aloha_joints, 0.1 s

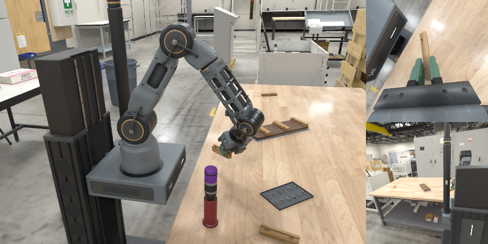R joints -4 22 123 30 66 33, 352 105 109, -43 43 -79, 75 66 -5, 15. Torso joints 432. Base. Camera 433 -851 616, -23 90 -38, 97 23 -3
[-0.065, 0.384, 2.142, 0.521, 1.144, 0.576, 0.16, 0.432, 0.000, 0.000, 0.000]

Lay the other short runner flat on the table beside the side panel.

[-0.229, 0.337, 2.121, 0.324, 1.086, 0.733, 0.00, 0.432, 0.000, 0.000, 0.000]
